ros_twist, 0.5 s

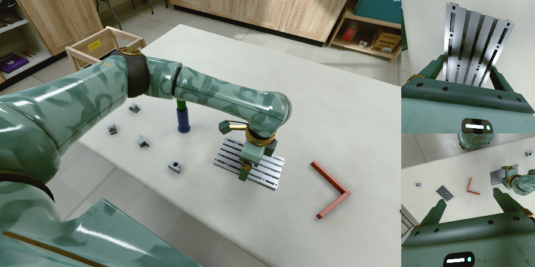R 369 -183 467, 1 0 -100, 0 100 0, 110. L 455 60 91, 1 0 -100, 100 7 1, 100. Base. Camera 137 37 590, 53 31 -79, 50 -87 0

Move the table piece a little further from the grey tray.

right_twist: {linear: {x: 0.000, y: 0.000, z: 0.000}, angular: {x: 0.00, y: 0.00, z: 0.00}}
right_gripper: {position: 0.110}
left_twist: {linear: {x: -0.085, y: 0.078, z: -0.039}, angular: {x: 0.01, y: 0.00, z: 0.68}}
left_gripper: {position: 0.090}
cmd_vel: {linear: {x: 0.000, y: 0.000}, angular: {z: 0.000}}
